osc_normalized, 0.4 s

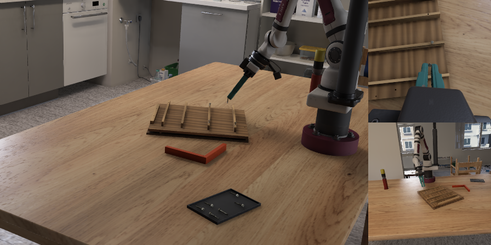R 363 -48 82, 48 21 -85, 25 -96 -9, 6. Camera -309 1556 567, 44 -84 -32, -87 -49 6

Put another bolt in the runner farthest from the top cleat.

[-0.086, -0.074, -0.060, -0.055, 0.017, 0.001, 0.92]
